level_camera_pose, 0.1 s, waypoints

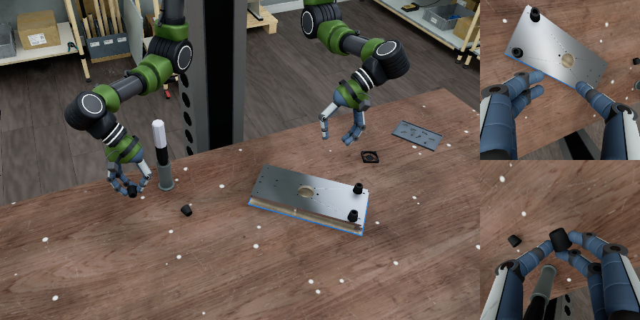R -263 810 766, 7 98 -17, -100 8 5, 8, tips 0 -16 145, 12 19 146, -12 0 143. L 271 721 880, -22 92 -31, -97 -25 -7, 43, tips 0 31 145, 12 -30 146, -12 -30 146. Base. Camera 1683, 1 68 73, 100 -2 0
R434703442507598483400508505008t500500500i500500500m500500500 L568680470478592469403475493043t500500500i500500500m500500500 B500500500

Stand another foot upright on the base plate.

R455696441522593470405514473000t500507497i500488495 L559681465468587462405472514044
